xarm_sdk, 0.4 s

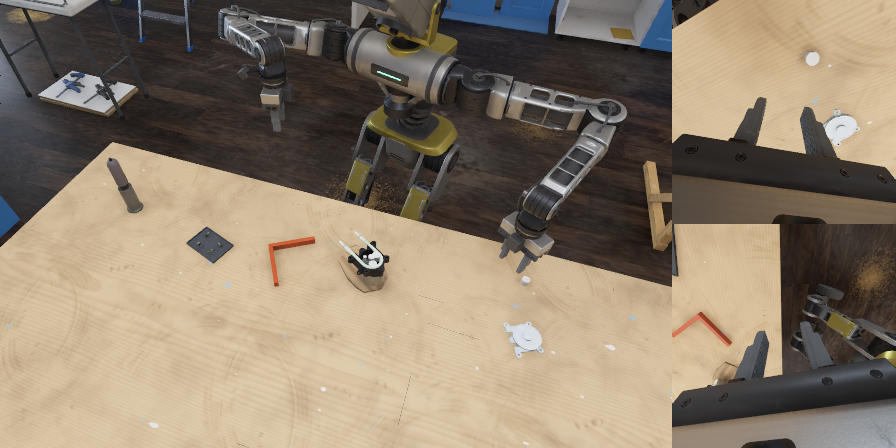R 340 -206 248, 0 0 -100, -87 -49 0, 40. L 285 494 105, 1 0 -100, 33 94 1, 43. Base. Camera 1054 530 1002, -52 -39 -76, -60 80 -1
right.set_servo_cartesian([339.9, -205.8, 247.6, 180.0, 0.2, -60.4])
right.set_gripper_position(312)
left.set_servo_cartesian([285.3, 493.9, 105.4, 179.6, 0.7, 160.8])
left.set_gripper_position(334)
base.move(0.0, 0.0, 0.0)

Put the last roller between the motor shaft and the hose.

right.set_servo_cartesian([340.1, -205.9, 247.9, 180.0, 0.2, -60.4])
left.set_servo_cartesian([248.8, 541.8, 73.5, 179.4, 0.4, 180.6])
left.set_gripper_position(357)
